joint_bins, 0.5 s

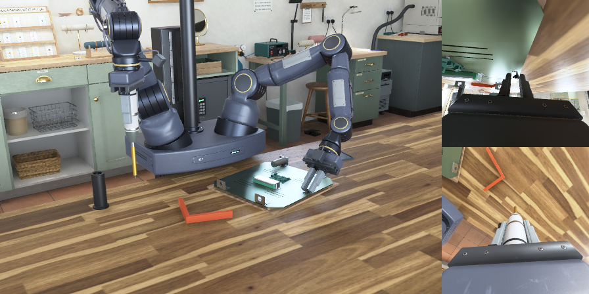R joints 22 7 7 86 -21 81 -60, 404 -402 311, 0 0 -100, 73 -69 0, 35. L joints 31 55 26 98 15 29 -109, 511 107 34, 16 -72 -67, 98 21 1, 17. Torso joints 481. Base. Camera 1546 -836 614, -81 50 -31, 53 85 -2

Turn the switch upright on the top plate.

128 128 128 128 128 128 128 0 130 127 128 129 128 129 127 40 128 128 128 128
